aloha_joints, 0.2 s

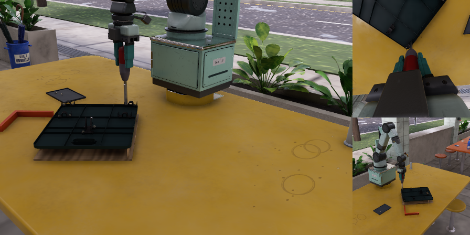R joints 2 21 5 139 -4 20 4, 314 -20 194, 1 0 -100, 3 -100 0, 35. Camera 1030 854 479, -69 -61 -39, -67 74 2
[0.043, 0.365, 0.079, 2.424, -0.069, 0.343, 0.068, 0.38]

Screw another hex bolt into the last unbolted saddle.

[0.029, 0.364, 0.070, 2.426, -0.077, 0.339, 0.082, 0.27]
